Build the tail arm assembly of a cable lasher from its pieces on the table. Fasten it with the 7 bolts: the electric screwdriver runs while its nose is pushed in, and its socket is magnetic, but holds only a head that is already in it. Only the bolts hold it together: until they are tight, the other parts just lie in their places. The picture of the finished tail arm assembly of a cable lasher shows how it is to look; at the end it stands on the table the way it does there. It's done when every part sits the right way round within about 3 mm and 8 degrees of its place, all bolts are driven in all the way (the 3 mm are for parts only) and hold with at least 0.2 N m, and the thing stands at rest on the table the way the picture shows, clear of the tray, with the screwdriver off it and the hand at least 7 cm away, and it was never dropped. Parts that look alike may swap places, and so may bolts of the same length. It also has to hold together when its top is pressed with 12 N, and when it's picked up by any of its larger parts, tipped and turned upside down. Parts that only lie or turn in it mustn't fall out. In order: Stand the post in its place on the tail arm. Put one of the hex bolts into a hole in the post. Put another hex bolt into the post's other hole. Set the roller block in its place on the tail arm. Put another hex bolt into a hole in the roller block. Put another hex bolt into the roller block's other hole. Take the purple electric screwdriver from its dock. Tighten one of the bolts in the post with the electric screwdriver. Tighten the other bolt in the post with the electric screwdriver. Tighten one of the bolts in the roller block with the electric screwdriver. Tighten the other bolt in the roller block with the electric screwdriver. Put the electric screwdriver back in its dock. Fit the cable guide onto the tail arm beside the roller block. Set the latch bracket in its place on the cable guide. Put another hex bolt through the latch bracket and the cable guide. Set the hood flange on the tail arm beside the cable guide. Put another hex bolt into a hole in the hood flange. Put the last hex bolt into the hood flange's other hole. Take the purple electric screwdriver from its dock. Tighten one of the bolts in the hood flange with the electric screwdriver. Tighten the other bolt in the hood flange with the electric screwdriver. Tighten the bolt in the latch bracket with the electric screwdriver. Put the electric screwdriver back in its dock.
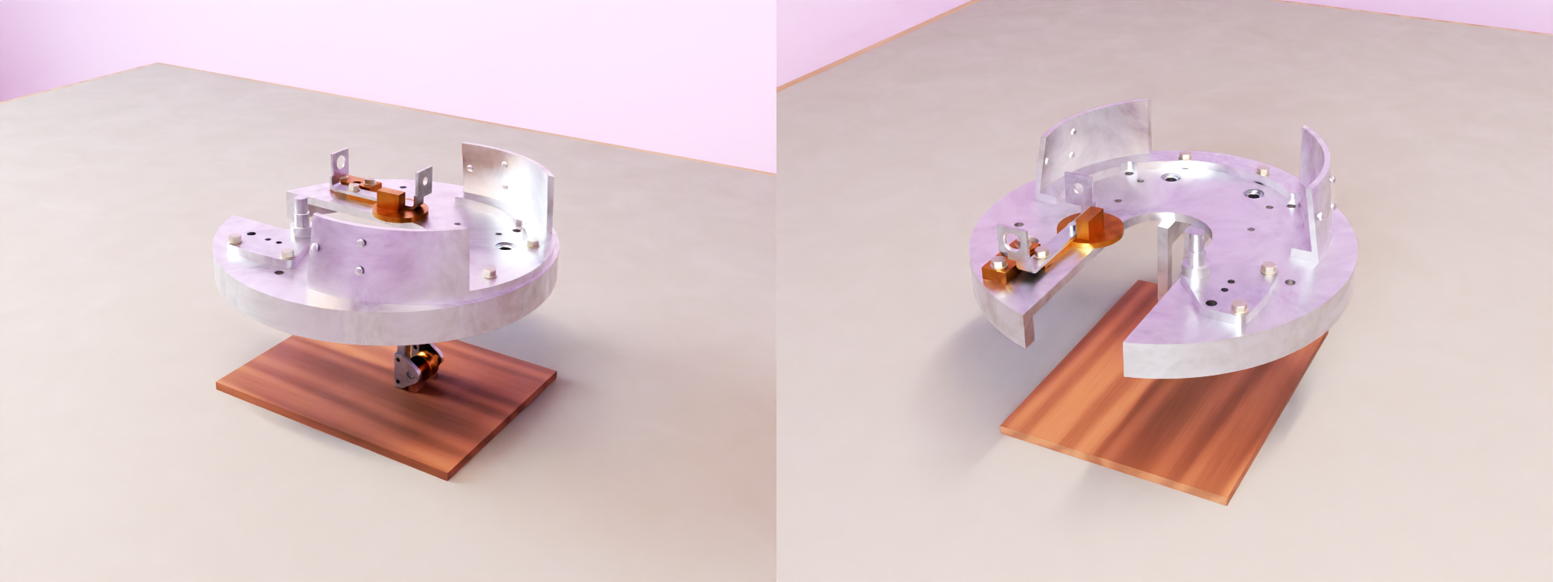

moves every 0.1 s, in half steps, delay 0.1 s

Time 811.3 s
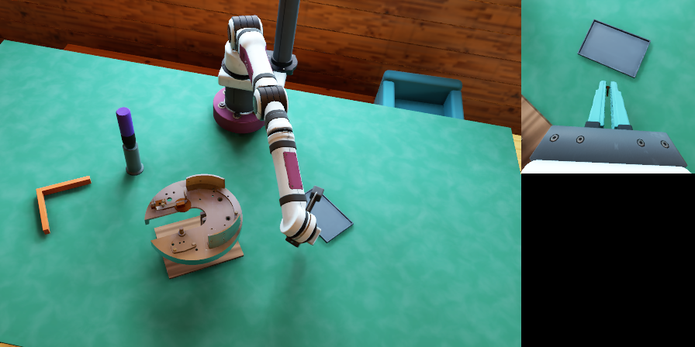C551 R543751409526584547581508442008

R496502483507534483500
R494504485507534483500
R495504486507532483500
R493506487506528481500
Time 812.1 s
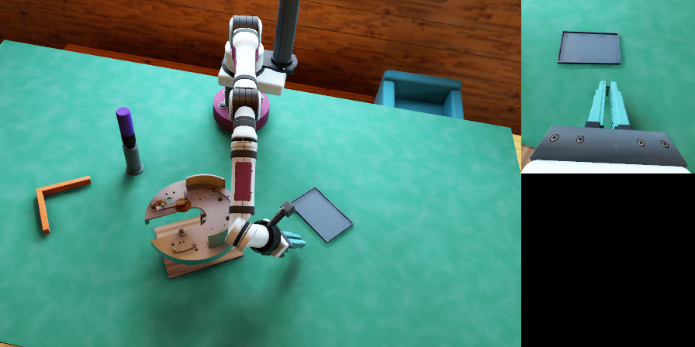C551 R541755405560570538554499416008

R500514500
R500512500
R500508500
hold
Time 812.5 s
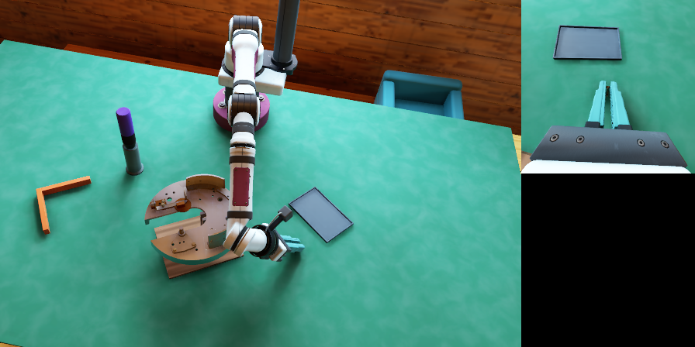C551 R541758405560570538554499416008

hold
hold
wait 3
R500500500500502500538
hold
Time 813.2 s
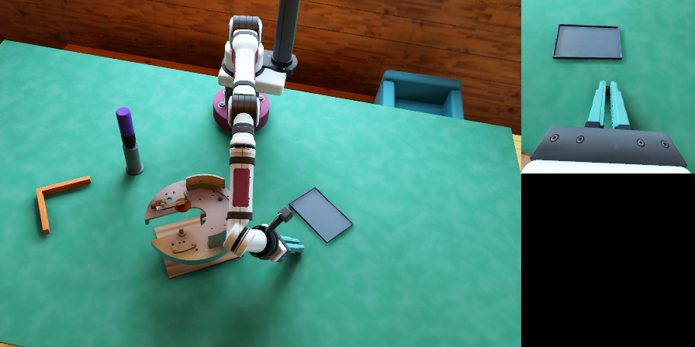C551 R541758405560571537554499416008

R500500500500500500500
hold
hold
hold
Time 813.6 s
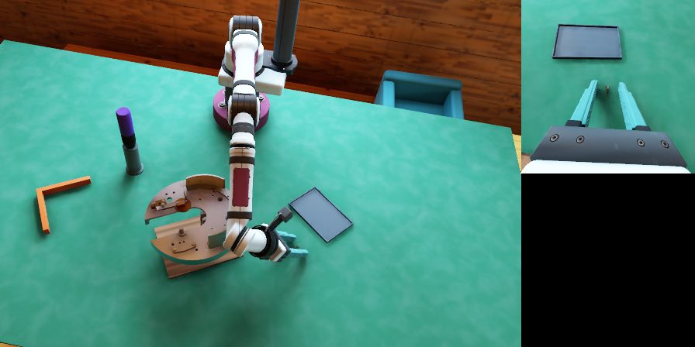C551 R541758405560571537554499416046

hold
R495494496
R486484490
R479476488
R475472486
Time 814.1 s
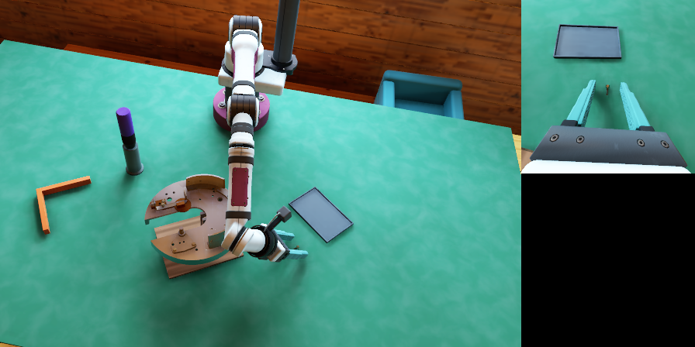C551 R539756403560571537554499416046

R480478490
hold
hold
hold
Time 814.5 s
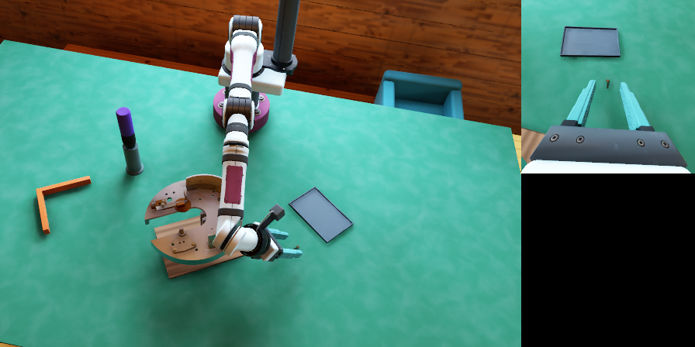C551 R536752402560571537554499416046

hold
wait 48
R501498504500498500470
R502494516501492502500
R501492529503484500500
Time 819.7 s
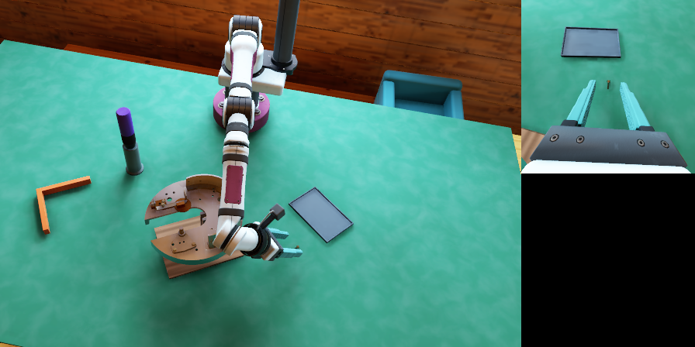C551 R536752403559571539556499417038

R502494538503476500500
R504494544504470502500
R502496548504464502500
R498498548504462502500
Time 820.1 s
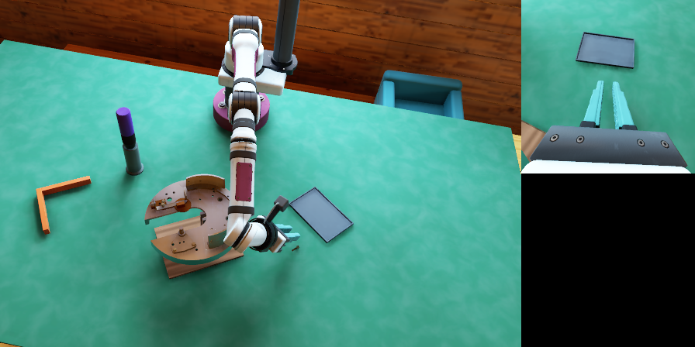C551 R537751412549570552572501430016

R497498547505462504500
R498498546507460503500
R496500542507460503500
R493500539505462504500
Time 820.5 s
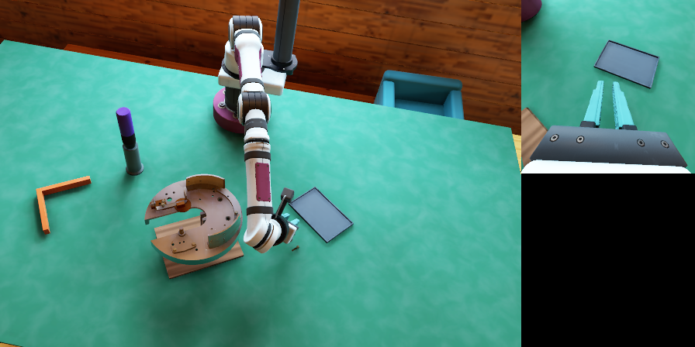C551 R536751421531569565588505453016

R491500536505462504500
R490500531506460501500
R491500529506460501500
R490500524505462504500
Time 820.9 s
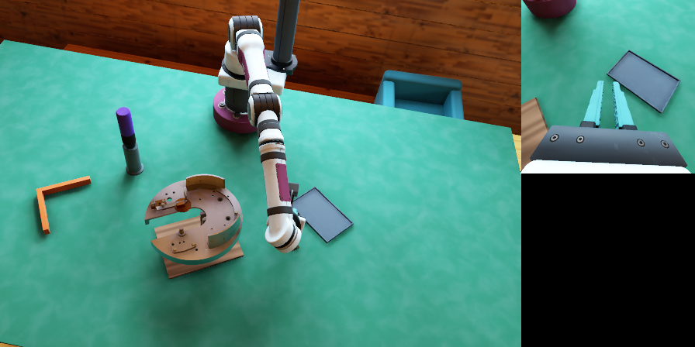C551 R535751428510567573598507480016

R489500523505462504500
R488500518504462502500
R489500515504462502500
R488500511505462504500
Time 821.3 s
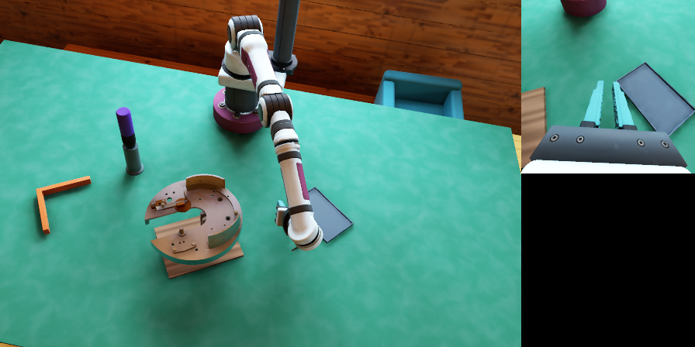C551 R533751432488565575599509508016

R489500508505462504500
R491500504504462502500
R491500501504462502500
R493500497505462504500
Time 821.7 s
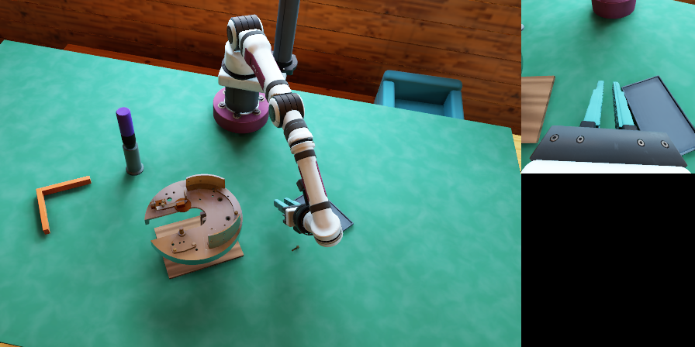C551 R531751433469563571594510532016

R494500495505462504500
R494500492502462503500
R496500488502462503500
R498500484504462502500
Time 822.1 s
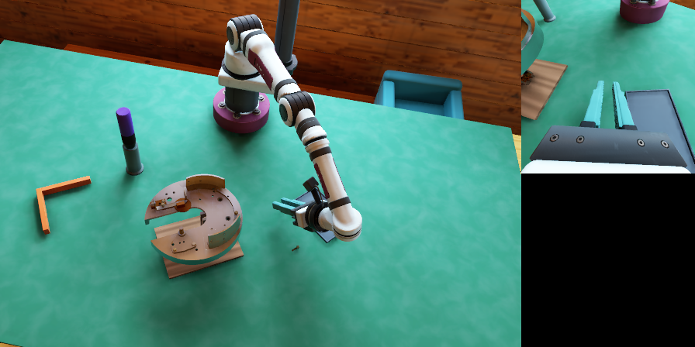C551 R530751432446560559579511560016

R502500482504462502500
R505500479504462502500
R507502478504462502500
R509502474502462503500
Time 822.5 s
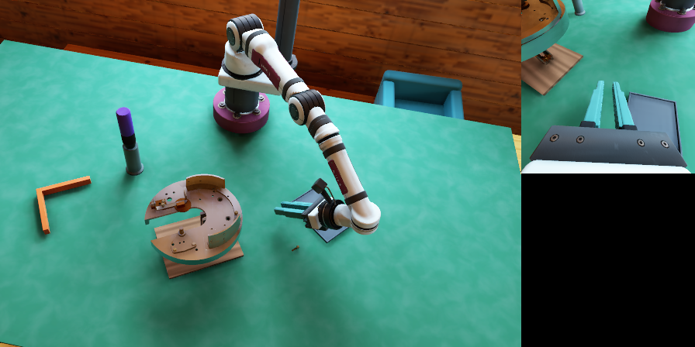C551 R530751428431557544559510580016

R512502472502462503500
R515500470504462502500
R518500470504462502500
R521500468502460503500
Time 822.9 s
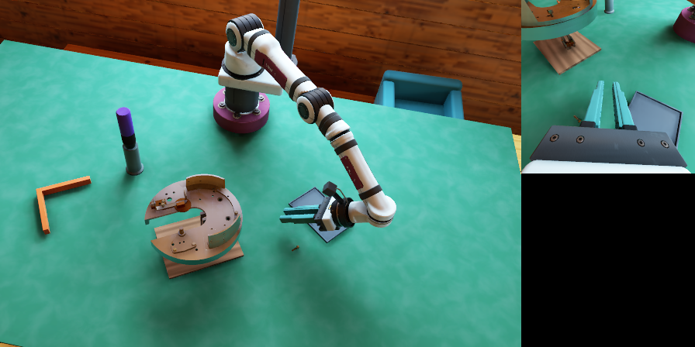C551 R533751423421555527537508592016

R524500465502460503500
R526500464504462502500
R528502463504462502500
R530502463504462502500
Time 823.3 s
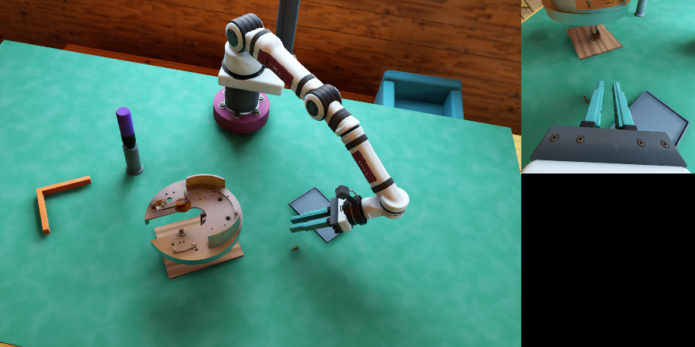C551 R538751416415553505510506599016

R530502469504462502500
R524502475502462503500
R518502484501462502500
R515502494503462500500
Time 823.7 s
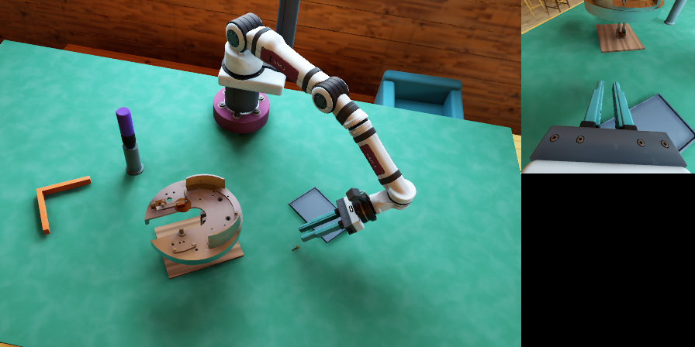C551 R543752411416551483482503598016

R513502498504462502500
R510504497504464502500
R509504499503470500500
R507506500503478500500
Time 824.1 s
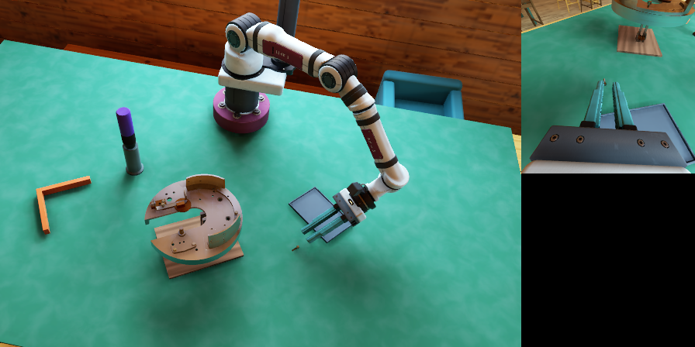C551 R545753410423550460454501589016

R504508499503484500500
R502506499503490500500
hold
R500500500500500500500
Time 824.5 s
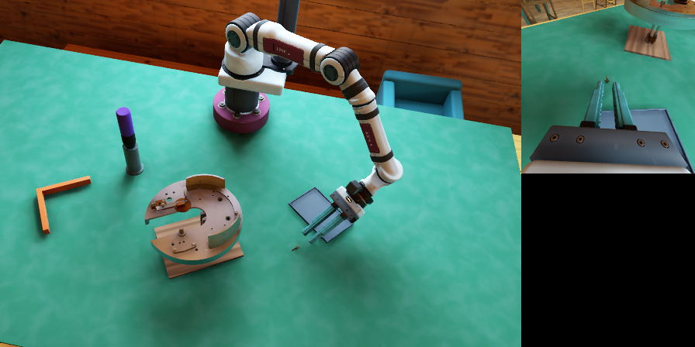C551 R545754410427551454447499585016

hold
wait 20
R495504496500498500500
R485512489500496500500
R477518482500494500500
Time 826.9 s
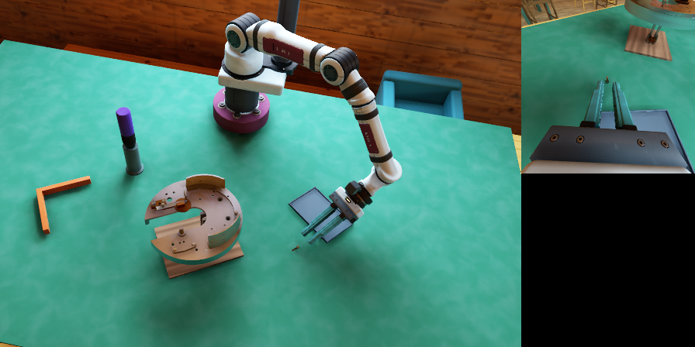C551 R544755409427550454446499584016

R477516482
R483512487
R489508491500498500500
R491506494
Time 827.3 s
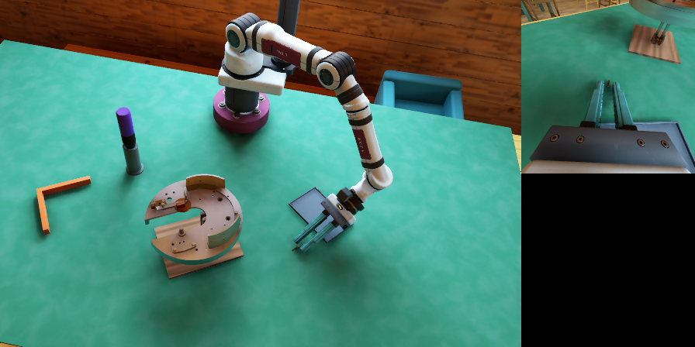C551 R540758406428550452444499583016

R493506497
R496504498
R496504498
R496504498500500500484
hold
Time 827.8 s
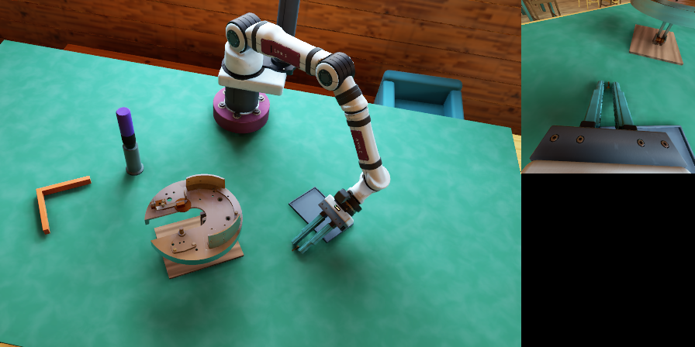C551 R539758406428550452444499583016

hold
hold
hold
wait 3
R497500500
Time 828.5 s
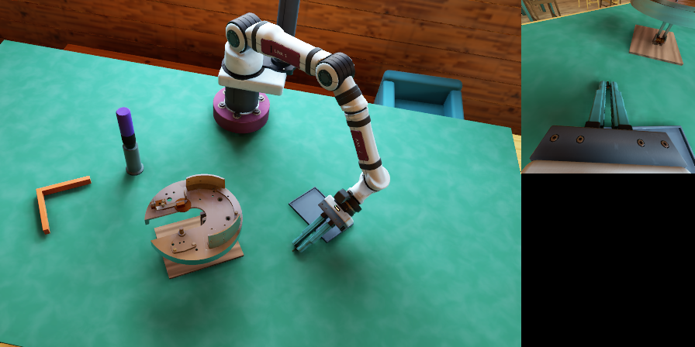C551 R539758406428550452444499583008

R497490500
R499478498
R502468499
R500472500
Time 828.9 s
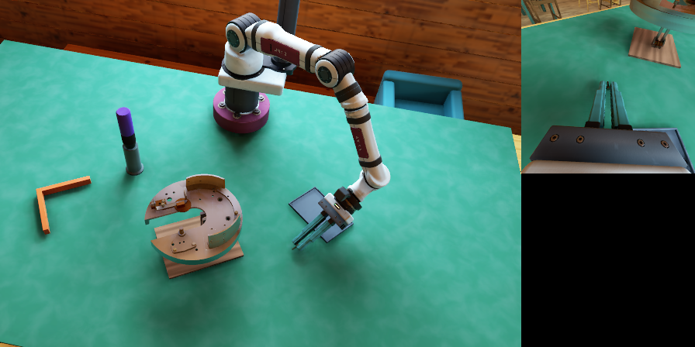C551 R539754405429551452444499583008

R500484500
hold
hold
hold
hold
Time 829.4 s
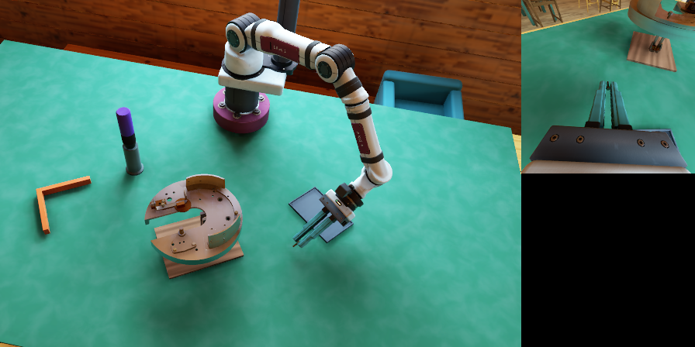C551 R539752405428550452444499583008

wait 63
R500498500
R494484502502502496500
R485470503504502492500
R475460506510504486500
R465458510516508481500
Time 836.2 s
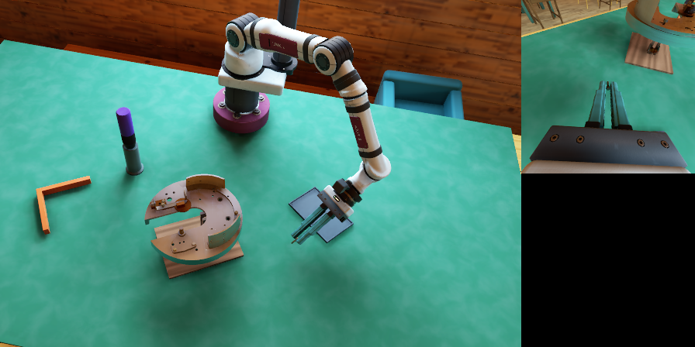C551 R536747406431556454445500583008

R459458515520510476500
R454460515520510473500
R456464517521510470500
R457468519521510470500
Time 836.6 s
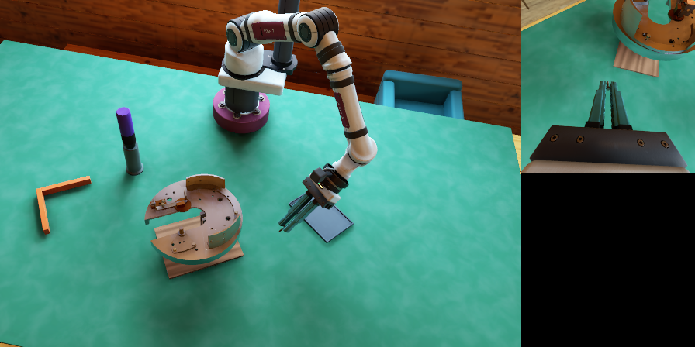C551 R527738409442575467450498586008

R457470519518510470500
R458472517518510470500
R458472517520512469500
R460472519520512469500
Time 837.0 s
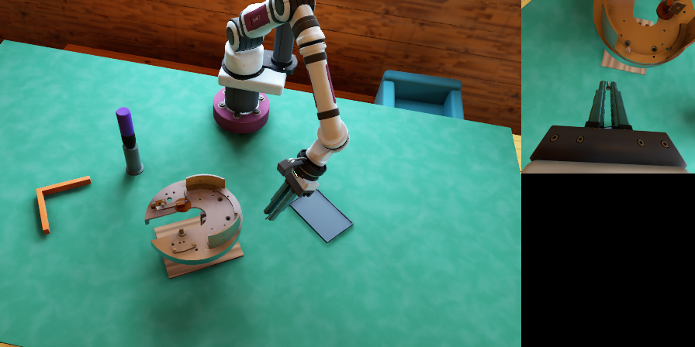C551 R518732413459589482456497590008

R461474518517510468500
R463476517515508470500
R466476517514510468500
R466478517514510468500
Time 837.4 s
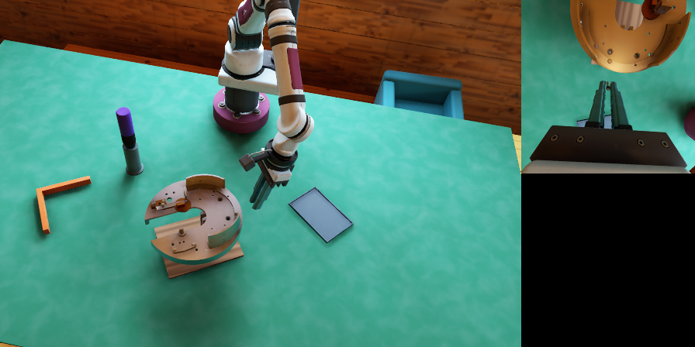C551 R511726417481598495461497592008

R466480517514510468500
R466482517514508468500
R467484516511508467500
R470486517511510467500
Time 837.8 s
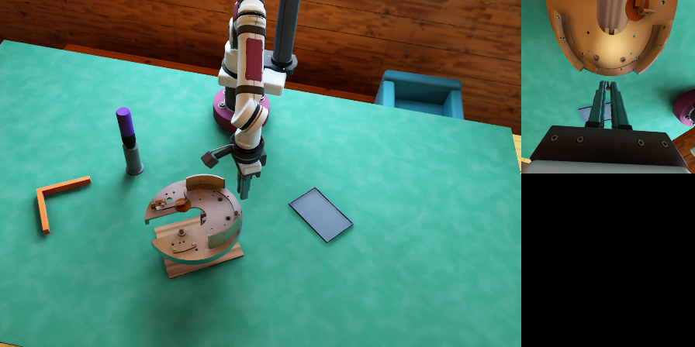C551 R503721420506600504467498594008

R470490517511510467500
R472498513510508469500
R478512511507506473500
R481526508505506479500
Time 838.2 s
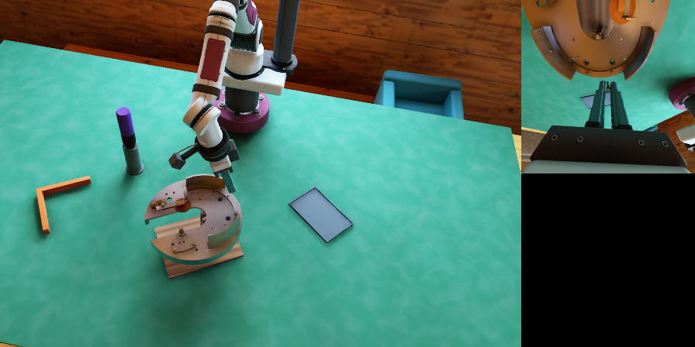C551 R498721423529595510472498596008

R489530505
R497526502
R500516500
hold
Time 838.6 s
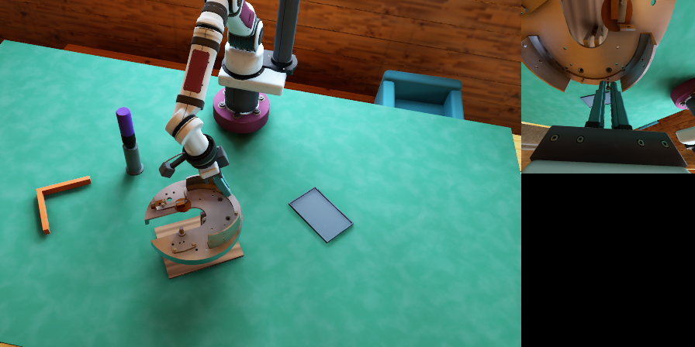C551 R496726424533594510474499596008

hold
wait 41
R501500502498500501500
hold
R500500500
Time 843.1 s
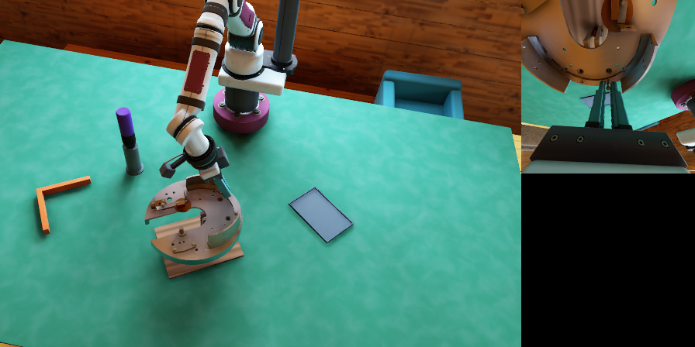C551 R496726424532594510474499597008

R498504501
R498508501
R500508500
hold
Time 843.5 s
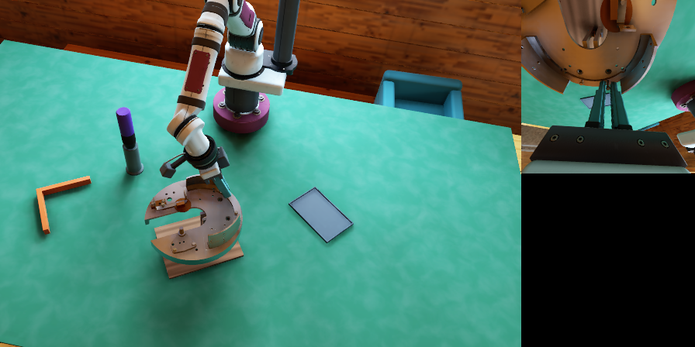C551 R496727424533594510474499596008

R500504500
R500504500
R500506500
hold
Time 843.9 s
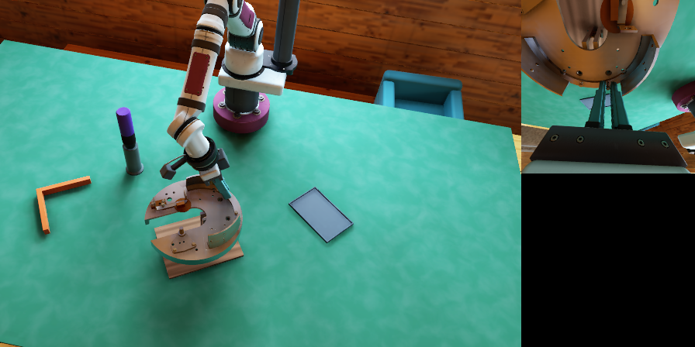C551 R496728424533594510474499596008

R500504500
hold
hold
hold
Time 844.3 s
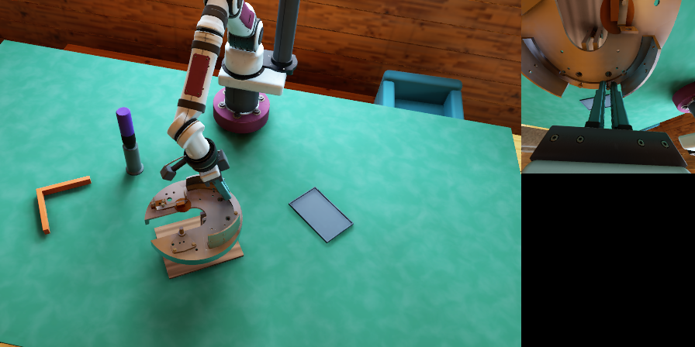C551 R496729424532594510474499596008

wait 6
R500502500
hold
hold
R500500500500500500514
R500500500500500500508
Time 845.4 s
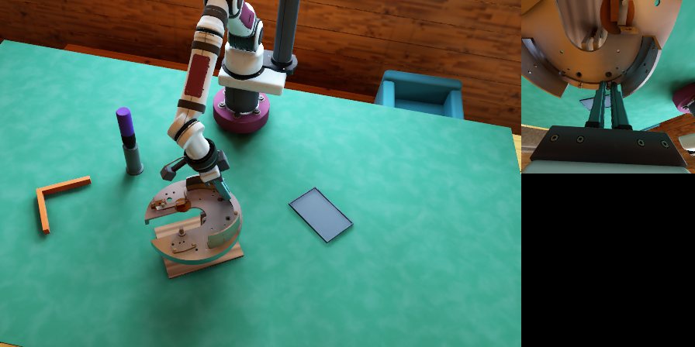C551 R496729424532594510474499596009

hold
hold
hold
hold
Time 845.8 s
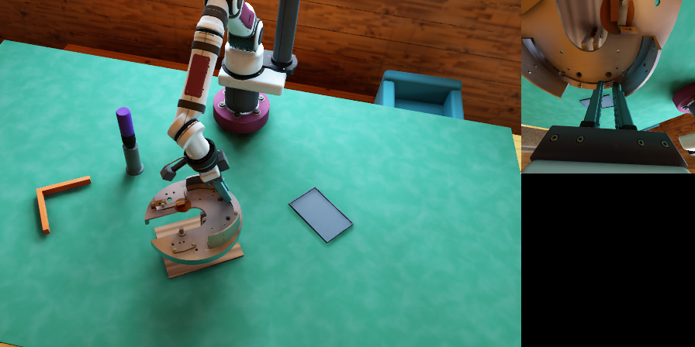C551 R496729424532594510474499596016

R497498500
R494484499
R490472497
R488464497
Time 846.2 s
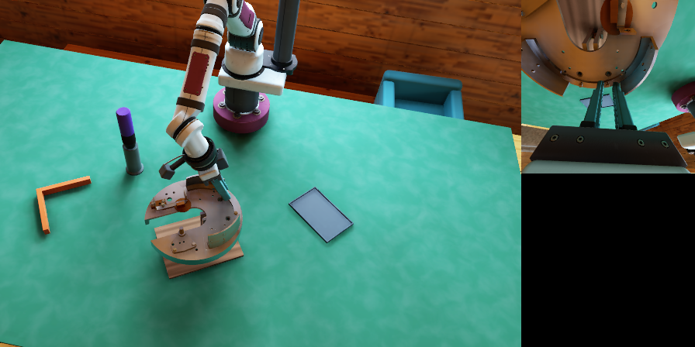C551 R495726423532594510474499596016

R488464497
R493478497
hold
R500500500
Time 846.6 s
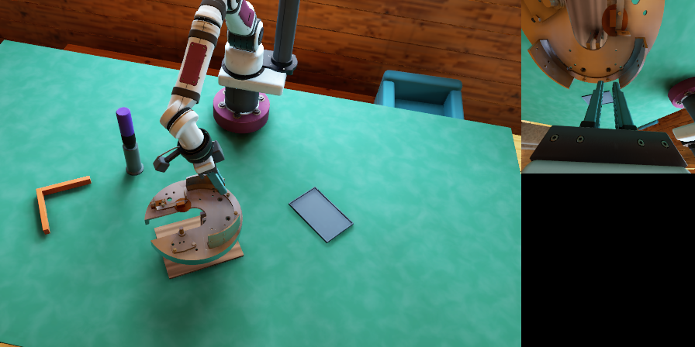C551 R493721423532594510474499597016

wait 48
R500500500500500500540
R493490505500502500540
R483478510498504501540
R465470523498508501540
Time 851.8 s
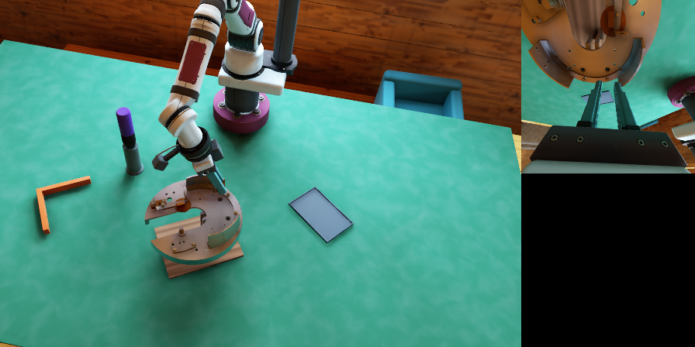C551 R492720424532594509475499597029

R447466536500514503528
R432464546499518506500
R421464551499520506500
R416468558500522507500
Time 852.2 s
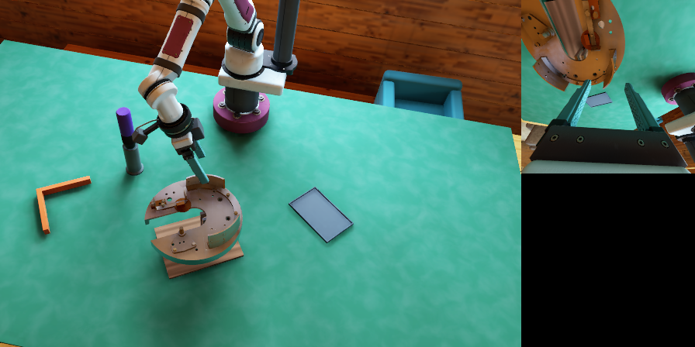C551 R478711433531595503487501599064

R415472560500524507500
R415474563500526507500
R414474562503526508500
R412478563503524508500
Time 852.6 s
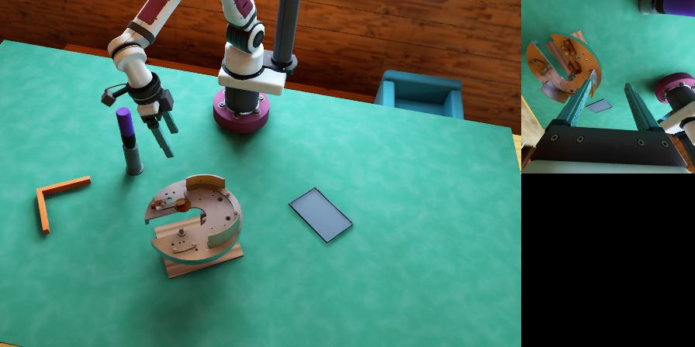C551 R460706446526596497506502600064

R410480564503524508500
R409486562504526509500
R413490560504526509500
R422498553503524508500
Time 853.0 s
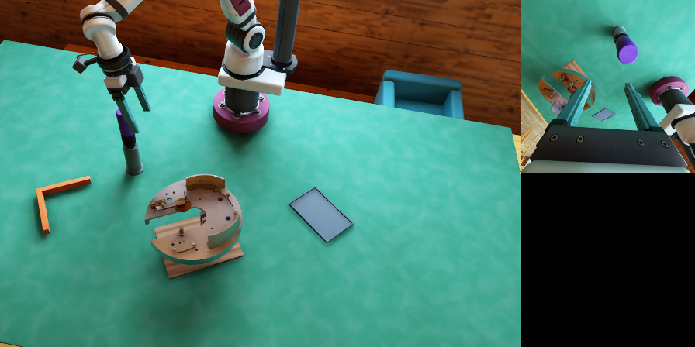C551 R442702458521598493525501597064

R434506545503518508500
R453514534502512506500
R471516521502508503500
R487512509502504503500
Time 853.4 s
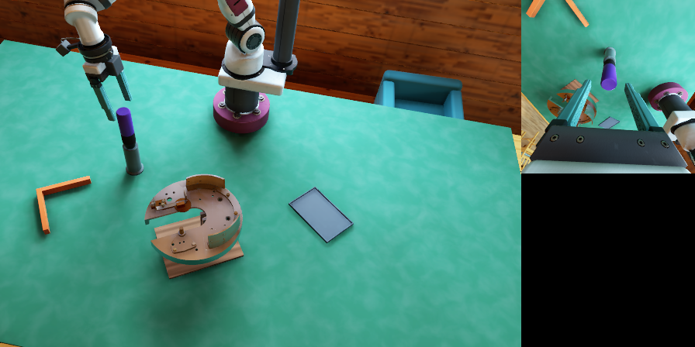C551 R431705466517598492534501594064

R494506502
hold
R500500500
hold
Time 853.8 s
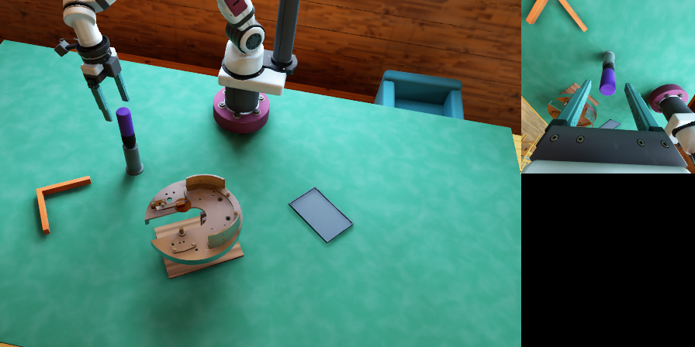C551 R431705466516598493535501594064

hold
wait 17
R500504500
R502516499
R505530497
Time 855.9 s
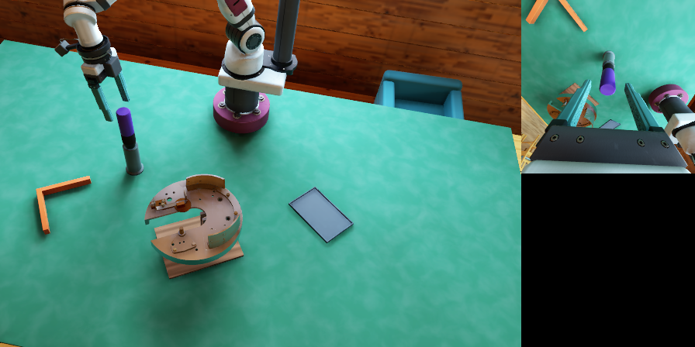C551 R431706466516598493535501594064

R508546497
R509558496
R511568495
R512568496500502500494
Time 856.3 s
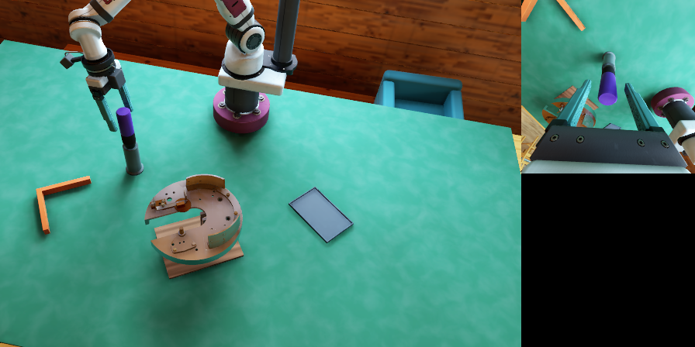C551 R432717465516598493535501594064

R510558497
R508542497
R503528498
R503516498
